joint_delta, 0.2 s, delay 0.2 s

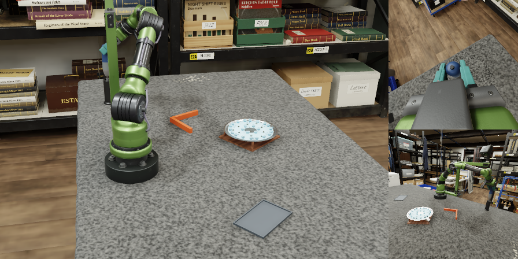R joints -62 47 33 59 0 79 -104, -42 590 995, -67 27 -69, 37 93 0, 34. Camera -90 -1337 1534, 19 88 -43, 98 -21 1

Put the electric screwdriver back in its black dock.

R505506503526511467497467
